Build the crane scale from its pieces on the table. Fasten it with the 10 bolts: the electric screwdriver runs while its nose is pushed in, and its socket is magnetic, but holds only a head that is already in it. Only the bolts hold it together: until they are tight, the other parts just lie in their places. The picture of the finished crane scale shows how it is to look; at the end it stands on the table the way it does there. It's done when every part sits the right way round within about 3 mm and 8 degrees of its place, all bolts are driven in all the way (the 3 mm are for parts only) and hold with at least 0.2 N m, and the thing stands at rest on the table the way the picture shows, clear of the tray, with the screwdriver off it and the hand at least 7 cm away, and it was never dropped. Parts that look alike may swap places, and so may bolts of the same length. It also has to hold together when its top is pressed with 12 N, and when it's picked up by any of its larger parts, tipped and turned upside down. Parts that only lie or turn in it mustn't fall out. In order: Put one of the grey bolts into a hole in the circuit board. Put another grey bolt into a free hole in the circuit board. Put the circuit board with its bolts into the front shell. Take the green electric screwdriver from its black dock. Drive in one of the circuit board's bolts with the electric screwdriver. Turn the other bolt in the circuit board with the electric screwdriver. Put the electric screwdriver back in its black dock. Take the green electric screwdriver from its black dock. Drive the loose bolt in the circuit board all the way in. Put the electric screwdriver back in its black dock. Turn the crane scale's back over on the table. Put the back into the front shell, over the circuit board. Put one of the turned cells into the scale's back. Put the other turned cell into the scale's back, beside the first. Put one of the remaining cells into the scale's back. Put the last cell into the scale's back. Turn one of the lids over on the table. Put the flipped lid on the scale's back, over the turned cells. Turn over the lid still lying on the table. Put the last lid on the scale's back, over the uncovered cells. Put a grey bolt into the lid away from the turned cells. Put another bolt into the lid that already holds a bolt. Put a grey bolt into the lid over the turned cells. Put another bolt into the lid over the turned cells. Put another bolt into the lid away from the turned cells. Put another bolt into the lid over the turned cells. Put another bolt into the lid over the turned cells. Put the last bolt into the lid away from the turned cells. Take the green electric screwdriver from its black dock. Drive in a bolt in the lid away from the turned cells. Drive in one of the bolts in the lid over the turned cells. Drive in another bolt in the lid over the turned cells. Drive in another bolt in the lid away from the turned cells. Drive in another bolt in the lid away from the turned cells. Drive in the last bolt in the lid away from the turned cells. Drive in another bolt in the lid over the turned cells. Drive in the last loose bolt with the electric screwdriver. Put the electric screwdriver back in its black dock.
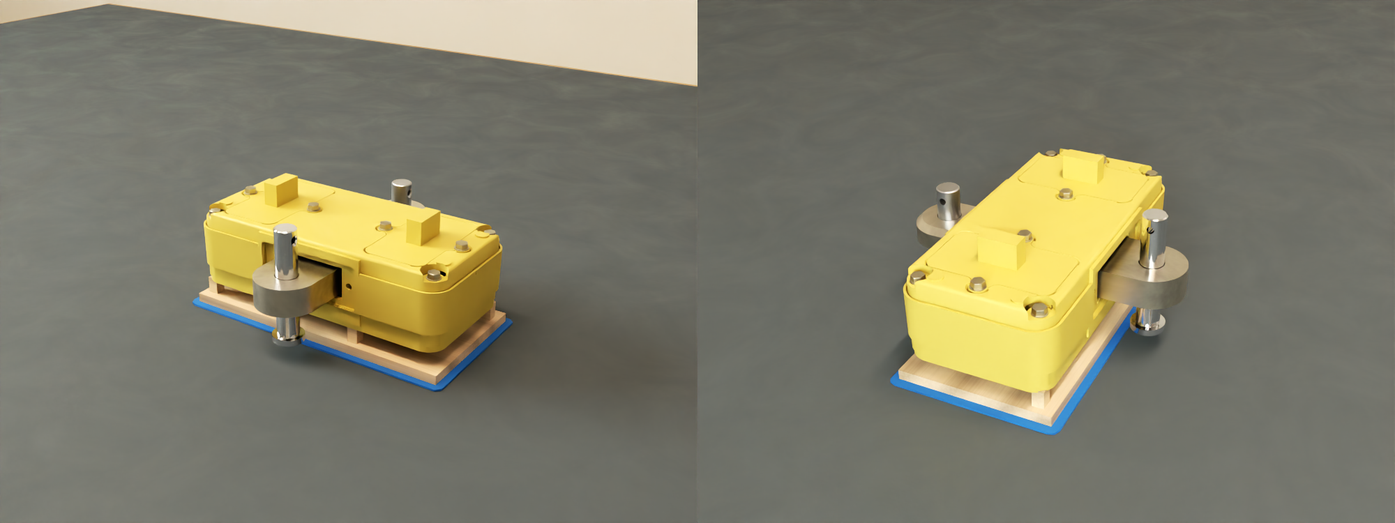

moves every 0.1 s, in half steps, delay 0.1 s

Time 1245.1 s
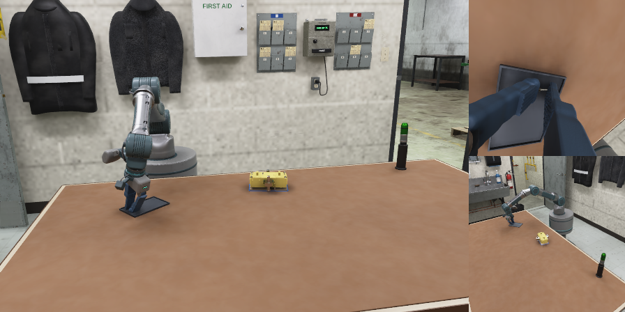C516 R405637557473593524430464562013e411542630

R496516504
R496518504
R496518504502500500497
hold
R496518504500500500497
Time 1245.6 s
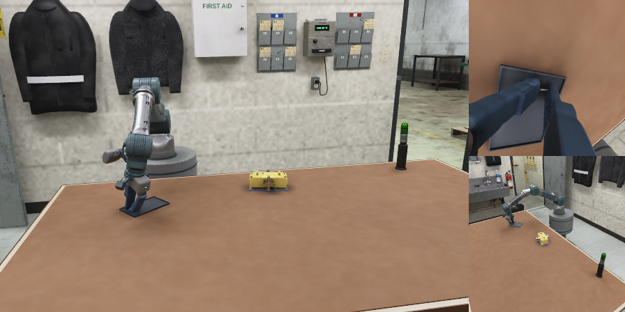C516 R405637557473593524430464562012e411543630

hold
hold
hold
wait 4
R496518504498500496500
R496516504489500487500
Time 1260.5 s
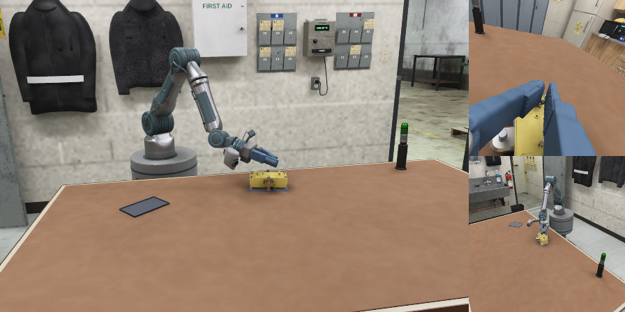C516 R539611603588530463461501408006e445515669

hold
hold
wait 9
R500500500
R500506498
R500508498
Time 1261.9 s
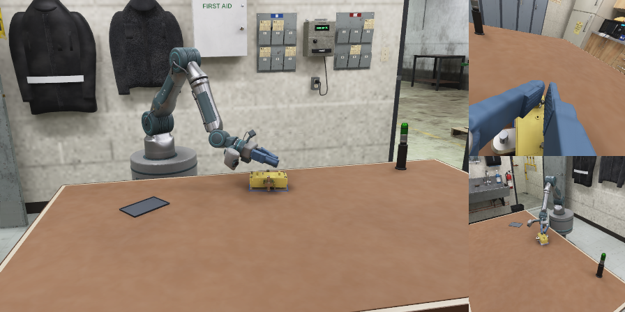C516 R539612603588530463461501408006e445515668

R498508500
R498508502
R500508500
R500508500
R500508500
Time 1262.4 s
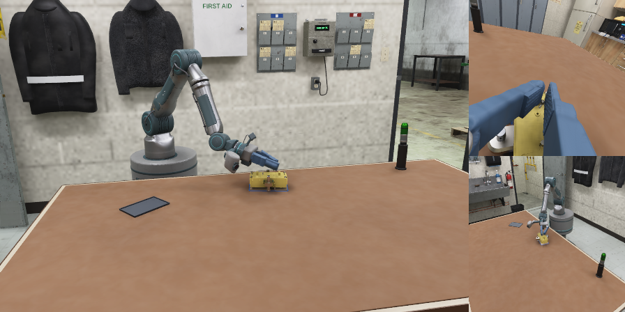C516 R539615602588530463461502408006e446517667

R500508500
R500508500
R500508500
R500506500
R500504502
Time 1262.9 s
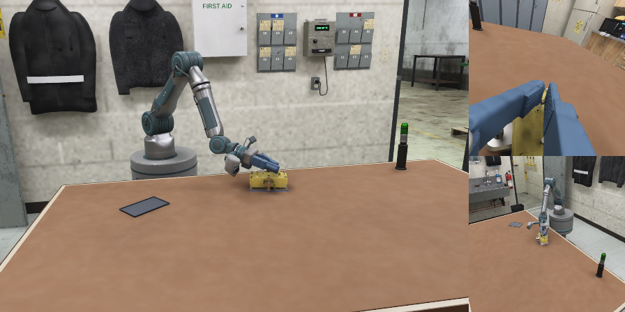C516 R540618601588530463461501408006e448519665

R500502502
hold
hold
R498498500
R500500500
R500502500
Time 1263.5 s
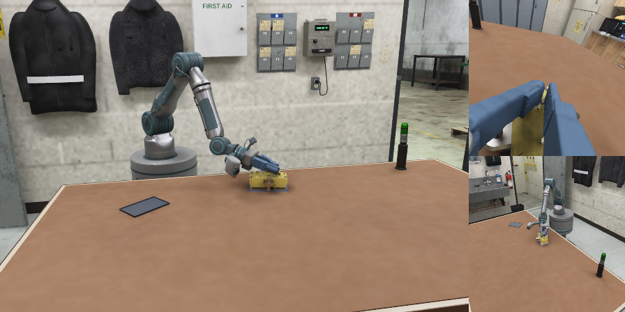C516 R540619601588530463461501408006e448520664

hold
R500496502
hold
hold
hold
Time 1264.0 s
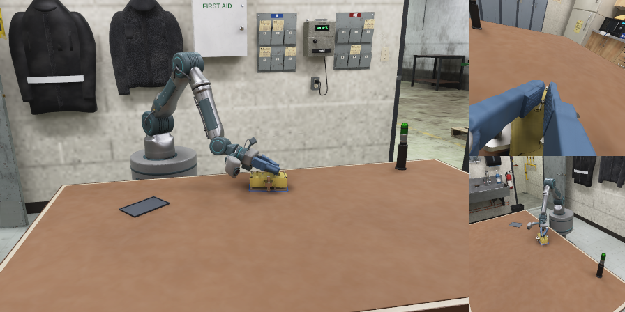C516 R540619601588530463461502408006e448520664

hold
hold
hold
R496498506
R493500510
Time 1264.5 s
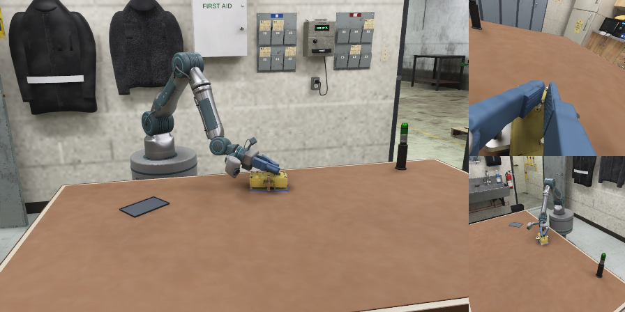C516 R540619601588530463461501408006e448520664

R495500510
R498500508
hold
R498498502
hold
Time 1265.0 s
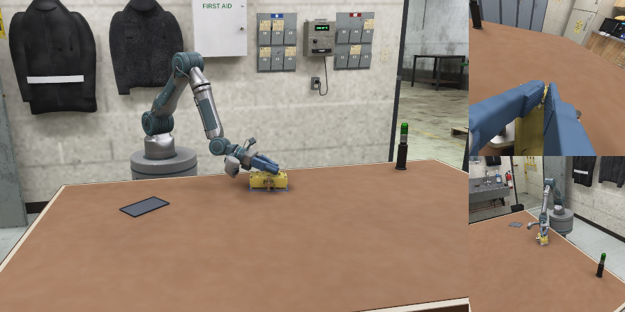C516 R539619602588530463461501408006e448520665

hold
R500498502
hold
hold
hold
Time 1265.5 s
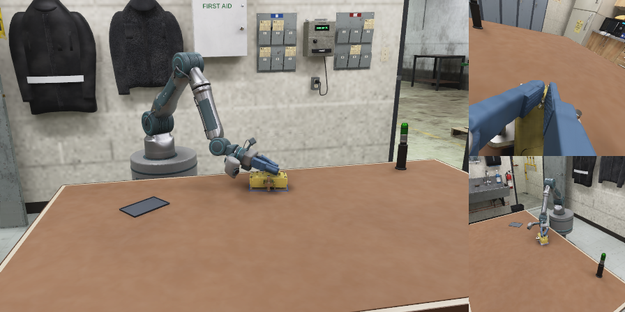C516 R539619602588530463461501408006e448520665

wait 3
R498498502500502500514
R498496502500502500507
hold
R500496502
hold
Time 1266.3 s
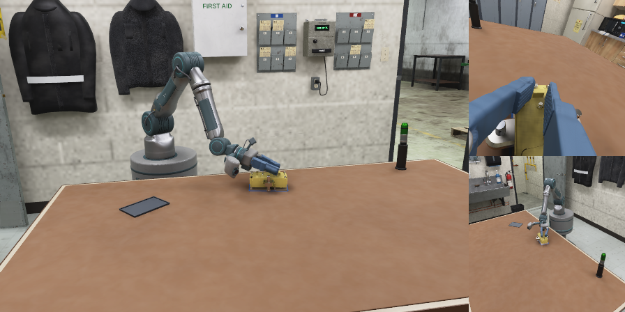C516 R539619602588530462460502408013e448520665

hold
hold
hold
hold
R500494502
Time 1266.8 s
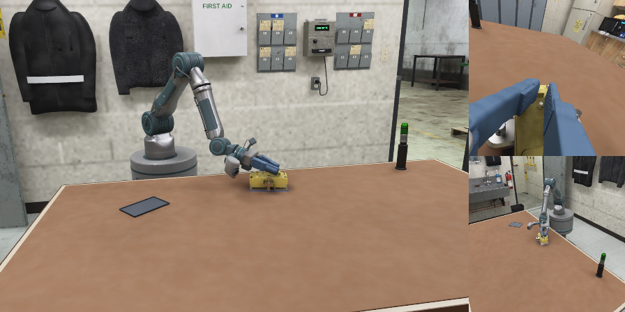C516 R539619602588530463460502408013e449520665

R498492500
R498482498
R496474498
R498472502
R498478504
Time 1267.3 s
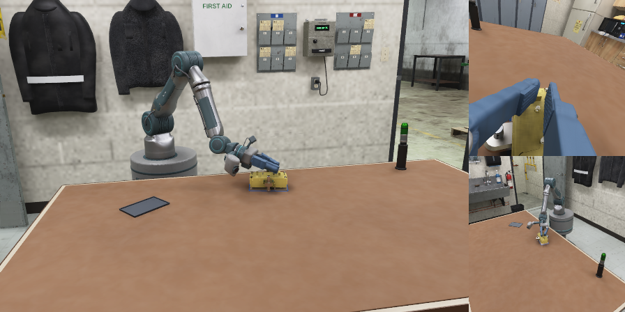C516 R539617601588530463460501408013e447518666

R500486504
hold
hold
hold
hold
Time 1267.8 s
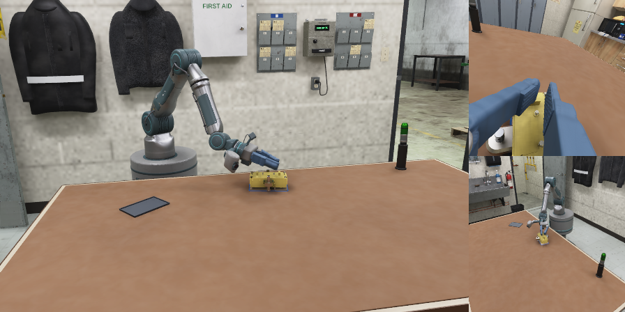C516 R539614601588530463460502408013e446517667

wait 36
R500496502
R498492502
R498488502
R498484502
R498484500
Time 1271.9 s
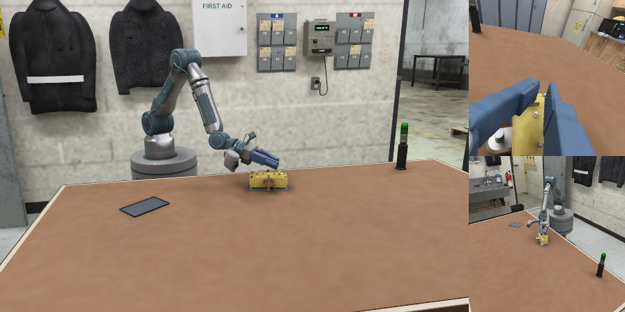C516 R539613601588530463460502408013e446516667

R498484500
R498486500
hold
hold
hold
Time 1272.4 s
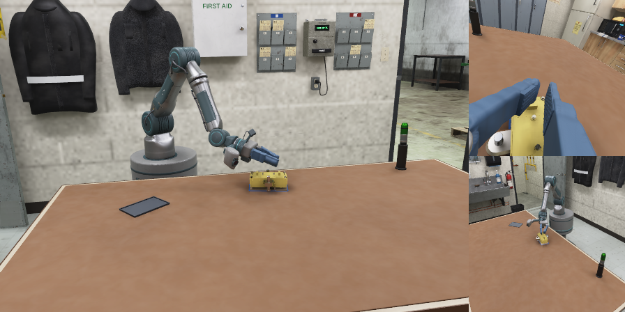C516 R539611601588530463460502408013e445515668

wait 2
B499502500
B496508500
B492517500
B488526500
B484534500
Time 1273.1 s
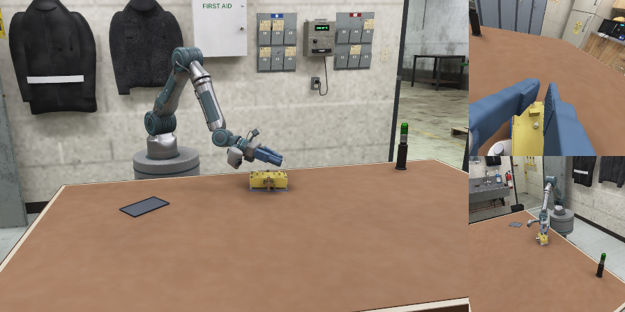C516 R544610601588530463460502408013e448515669

B481541500
B478548500
B475555500
B472560500
B471563501
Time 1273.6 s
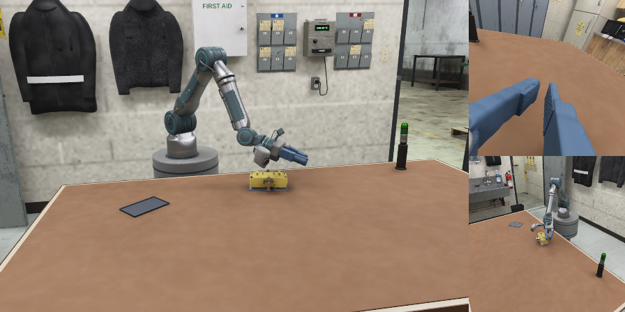C516 R571611603588530463460502408013e473515671

B470564501
B470565500
B470565500
B471563500
B472560500
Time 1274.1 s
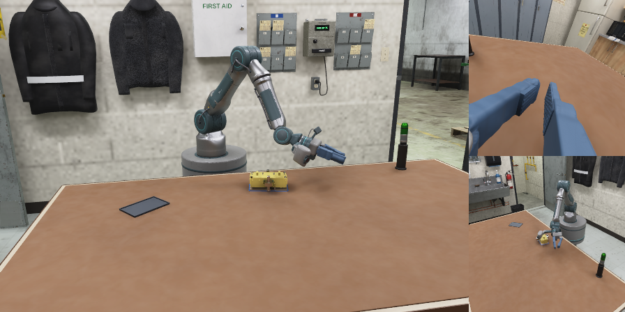C516 R608611606588530463460502408013e510515673

B474556500
B477550501
B480543501
B483536500
B487528500
